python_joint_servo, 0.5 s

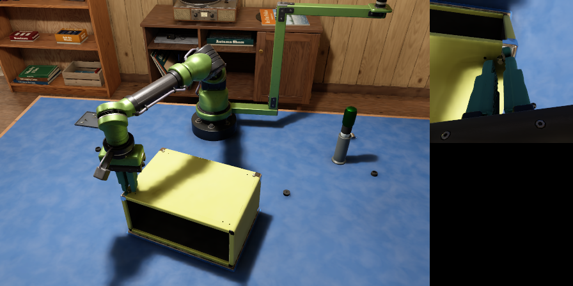R joints -10 52 -54 60 4 106 108, 502 -146 165, -8 -1 -100, 5 -100 1, 12. Camera 1140 166 814, -78 -11 -61, -13 99 -1
arm.servo_j([-0.170, 0.916, -0.950, 1.050, 0.066, 1.857, 1.889])
arm.gripper.move(0.012)

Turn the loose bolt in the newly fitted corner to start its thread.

arm.servo_j([-0.100, 0.814, -0.709, 1.095, -0.077, 1.659, 1.071])
